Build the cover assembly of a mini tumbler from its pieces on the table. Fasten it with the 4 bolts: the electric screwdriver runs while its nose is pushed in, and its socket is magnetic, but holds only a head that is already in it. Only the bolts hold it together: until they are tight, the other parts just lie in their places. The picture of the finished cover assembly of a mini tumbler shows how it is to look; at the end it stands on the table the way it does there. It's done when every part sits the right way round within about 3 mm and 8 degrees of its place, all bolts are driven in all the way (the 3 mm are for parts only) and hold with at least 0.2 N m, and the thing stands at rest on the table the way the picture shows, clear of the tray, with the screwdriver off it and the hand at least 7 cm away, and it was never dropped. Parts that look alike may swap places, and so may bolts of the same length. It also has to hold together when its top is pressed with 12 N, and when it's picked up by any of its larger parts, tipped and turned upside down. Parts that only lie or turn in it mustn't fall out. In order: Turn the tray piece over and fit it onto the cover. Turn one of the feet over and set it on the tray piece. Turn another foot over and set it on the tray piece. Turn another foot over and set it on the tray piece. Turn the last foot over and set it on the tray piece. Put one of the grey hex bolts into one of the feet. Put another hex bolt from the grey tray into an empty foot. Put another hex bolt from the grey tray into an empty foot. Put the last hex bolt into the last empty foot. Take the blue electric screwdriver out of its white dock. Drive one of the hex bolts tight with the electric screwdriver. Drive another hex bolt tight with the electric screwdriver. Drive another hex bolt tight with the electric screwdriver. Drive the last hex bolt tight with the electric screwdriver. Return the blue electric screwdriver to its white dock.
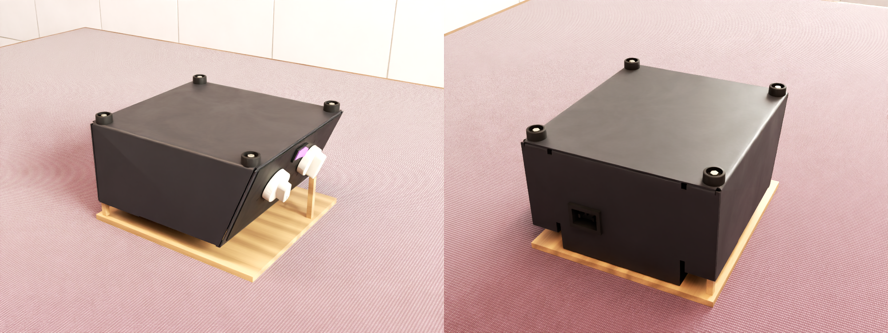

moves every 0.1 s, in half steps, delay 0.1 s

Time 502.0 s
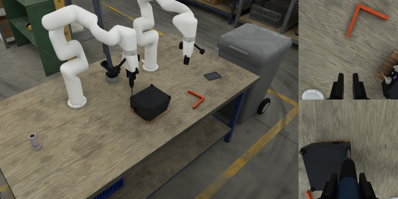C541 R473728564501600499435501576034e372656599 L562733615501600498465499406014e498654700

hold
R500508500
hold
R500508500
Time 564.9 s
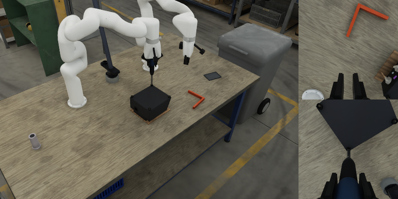C541 R504725593501600501402501482034e398656580 L562733615501600498465499406014e498654700

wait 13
R500500500
R501500502
hold
hold
hold
hold
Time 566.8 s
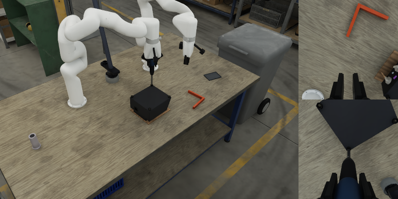C541 R504725594501600501402501482034e398656580 L562733615501600498465499406014e498654700

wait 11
R500500500
R500502500
R500504500
hold
R500502500
hold
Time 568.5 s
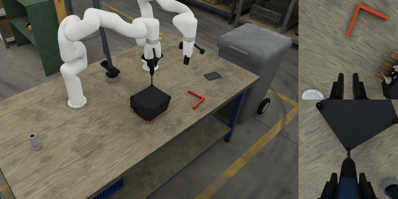C541 R504726594501600501402501482034e398656580 L562733615501600498465499406014e498654700

R499502498
R501502498
hold
hold
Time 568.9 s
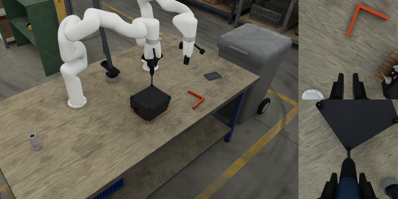C541 R505726594501600502402501482034e398656580 L562733615501600498465499406014e498654700

hold
hold
hold
hold
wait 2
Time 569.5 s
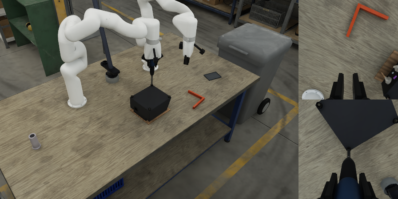C541 R505726593501600502402501482034e398656580 L562733615501600498465499406014e498654700

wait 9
R499500498
hold
R501498496
hold
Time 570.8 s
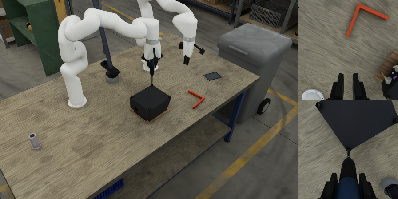C541 R505726593501600502402501482034e398656580 L562733615501600498465499406014e498654700

hold
hold
hold
hold
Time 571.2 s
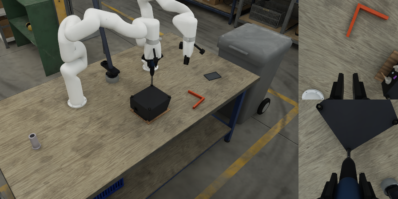C541 R505726593501600501402501482034e398656580 L562733615501600498465499406014e498654700

hold
hold
hold
hold
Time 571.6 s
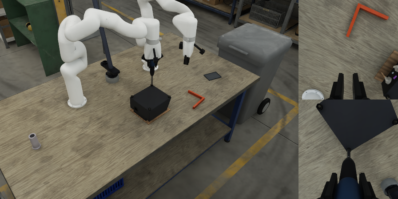C541 R505726593501600501402501482034e398656580 L562733615501600498465499406014e498654700

hold
hold
hold
hold
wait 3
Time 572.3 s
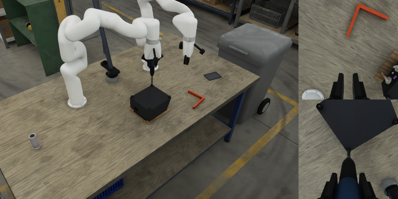C541 R505726593501600501402501482034e398656580 L562733615501600498465499406014e498654700

hold
hold
R499500502
R499500504
R499500504
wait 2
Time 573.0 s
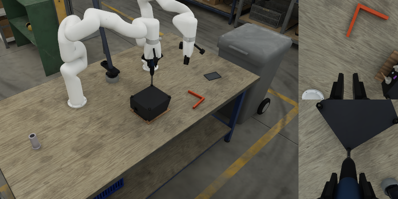C541 R505726594501600501402501482034e398656580 L562733615501600498465499406014e498654700

hold
hold
hold
R501500502
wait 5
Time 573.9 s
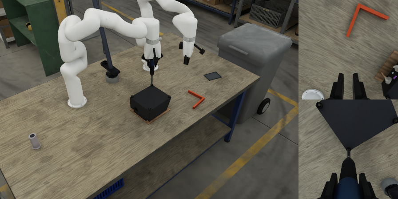C541 R505726594501600501402501482034e398656580 L562733615501600498465499406014e498654700

hold
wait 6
R499500498
R499504498
R499506498
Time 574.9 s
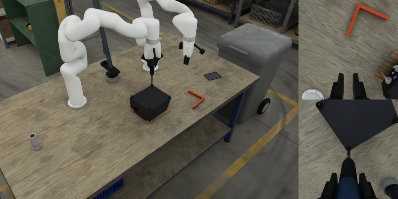C541 R504726594501600502402501482034e398656580 L562733615501600498465499406014e498654700

R499508498
R499510498
hold
R499508498
R499510498
hold
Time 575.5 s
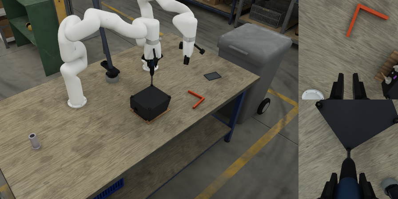C541 R504726594501600502402501482034e398656580 L562733615501600498465499406014e498654700

hold
R499510498
hold
hold
hold
R499510498
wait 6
R499512498
hold
R499510498
hold
hold
hold
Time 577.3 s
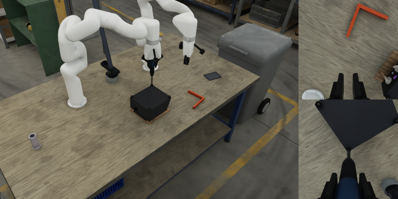C541 R505727594501600502402501482034e398656580 L562733615501600498465499406014e498654700

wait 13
R499512498
hold
hold
R499510498
hold
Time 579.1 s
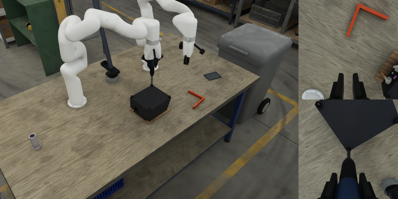C541 R505727594501600502402501482034e398656580 L562733615501600498465499406014e498654700

Re496498516
hold
hold
hold
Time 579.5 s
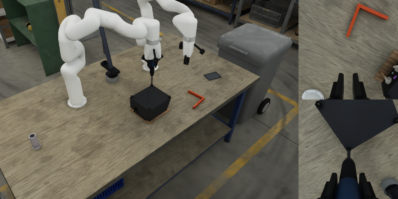C541 R505727594501600502402501482034e398656581 L562733615501600498465499406014e498654700

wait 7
R499508498
R499504498
R499502498
R499502498
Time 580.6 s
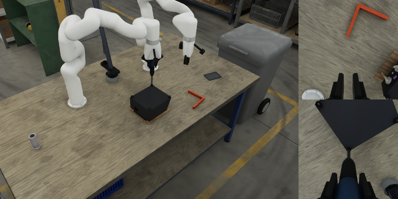C541 R505726594501600502402501482034e398656582 L562733615501600498465499406014e498654700

hold
R499502498
R499502496
R499500496
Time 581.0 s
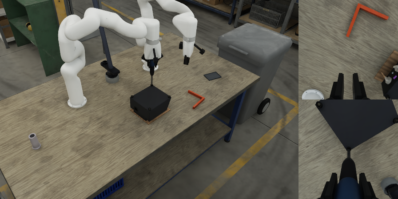C541 R505726594501600502402501482034e398656582 L562733615501600498465499406014e498654700

R500500494
hold
hold
hold
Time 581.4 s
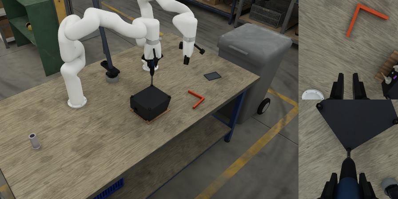C541 R505726593501600502402501482034e398656582 L562733615501600498465499406014e498654700

R500500500
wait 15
R499500502
R499500504
hold
R499500504
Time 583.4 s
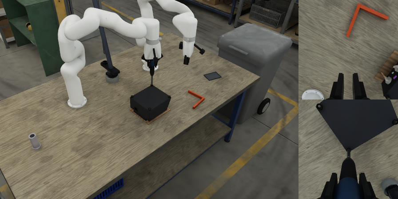C541 R504726593501600501402501482034e398656582 L562733615501600498465499406014e498654700

hold
hold
hold
hold
hold
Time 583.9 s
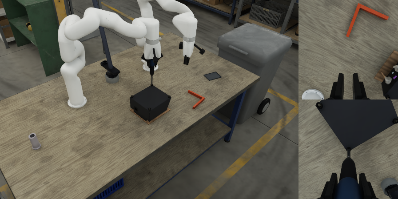C541 R504726594501600501402501482034e398656582 L562733615501600498465499406014e498654700

hold
hold
hold
hold
hold
R500498500
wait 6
R500500500
R502504499
R502508499
R499512498
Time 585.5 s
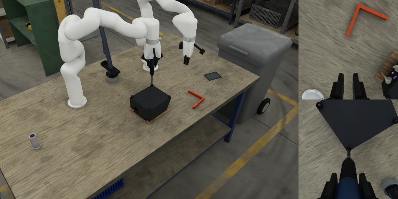C541 R505726594501600501402501482034e398656582 L562733615501600498465499406014e498654700

hold
R499510498
R499510498
hold
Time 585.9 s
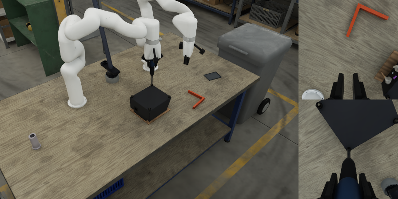C541 R505726594501600502402501482034e398656581 L562733615501600498465499406014e498654700

R498512501
hold
hold
R499510498
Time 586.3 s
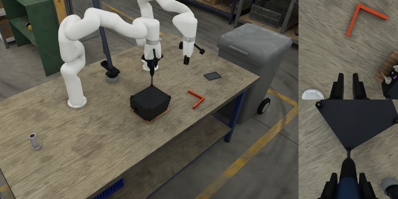C541 R505727594501600501402501482034e398656582 L562733615501600498465499406014e498654700

hold
hold
hold
R499512498
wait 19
R498512501
hold
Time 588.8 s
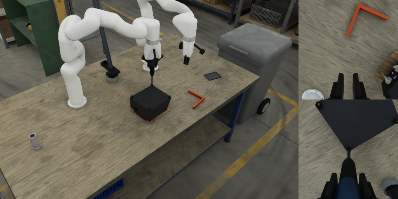C541 R505727594501600501402501482034e398656581 L562733615501600498465499406014e498654700

hold
R499512498
hold
hold
hold
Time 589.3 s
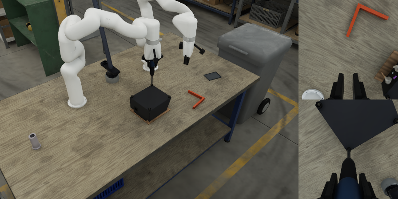C541 R505727594501600502402501482034e398656581 L562733615501600498465499406014e498654700

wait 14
R500512500
R501512502
hold
hold
R498512501
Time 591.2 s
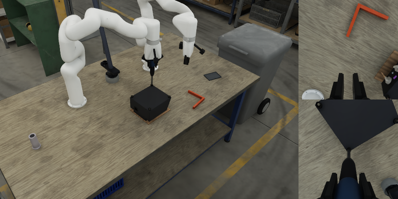C541 R505727594500600501402501482034e399656581 L562733615501600498465499406014e498654700

R496510501
R496512499
R495512497
R498512494
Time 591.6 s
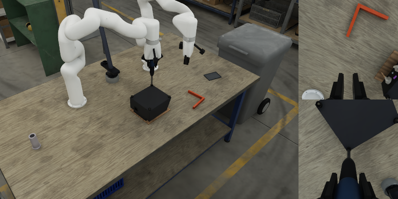C541 R504727594501600502402501482034e398656582 L562733615501600498465499406014e498654700

hold
R501512496
R503510495
R503512497
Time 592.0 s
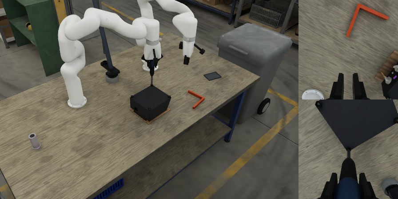C541 R505727594501600502402501482034e398656581 L562733615501600498465499406014e498654700

R502512499
hold
R498510501
hold
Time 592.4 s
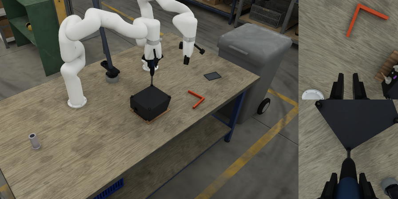C541 R505727594500600502402500482034e399656581 L562733615501600498465499406014e498654700

R497512497
hold
hold
hold
